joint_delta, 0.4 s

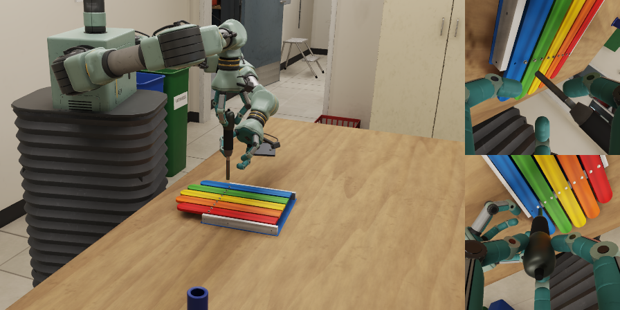R joints 109 28 -97 110 -107 105 32, 439 -93 995, 0 -1 -100, -96 -27 0, 28, tips 0 -25 144, 18 9 143, -18 10 143. L joints 83 25 -104 86 -54 55 -34, 461 -51 857, -30 -75 -59, 70 -59 40, 50, tips 0 33 134, 28 -16 134, -28 -17 133. Torso joints 312. Base. Camera 623 -1558 1421, -11 94 -34, 99 12 2

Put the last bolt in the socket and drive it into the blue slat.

R501500500500500501500485t499516493i487493493m517487489 L500500500500500500500501t500500500i500500500m500500500 B500500500
